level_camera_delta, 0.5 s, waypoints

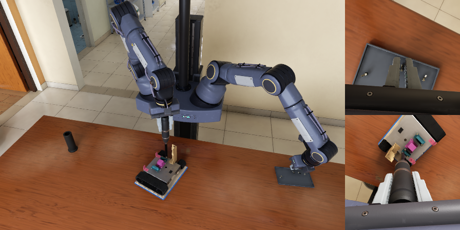R -40 664 753, 0 100 0, -96 0 -27, 32. L 533 880 720, -5 91 42, 99 0 12, 8. Base. Camera 915, -1 62 78, 100 1 0

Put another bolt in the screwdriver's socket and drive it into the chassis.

R499507500500500500468 L500506500500500499501 B500500500
